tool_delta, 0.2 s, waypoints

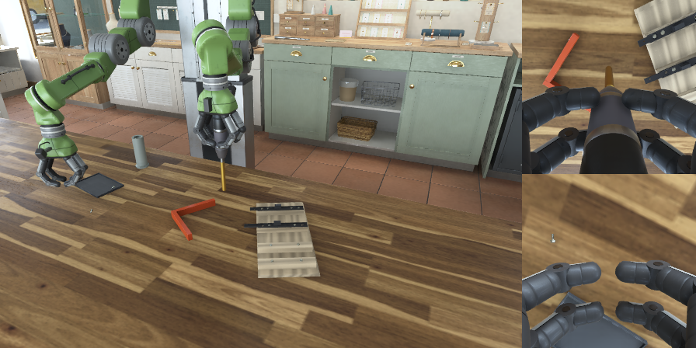R -573 514 948, 0 100 -9, -100 0 -1, 10, tips 18 -13 131, 18 13 131, -18 13 130, -18 -12 130. L -108 369 879, 1 100 0, 91 -1 -41, 15, tips 18 17 130, 18 -15 131, -18 -9 129, -18 11 130. Base. Camera 589, -1 46 89, 100 1 0

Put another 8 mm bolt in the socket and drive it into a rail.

R503496501499500500501t500501500i500500500m500499500r500500500 L499506502501500500486t500494496i501512493m500505497r501493496 B510520543
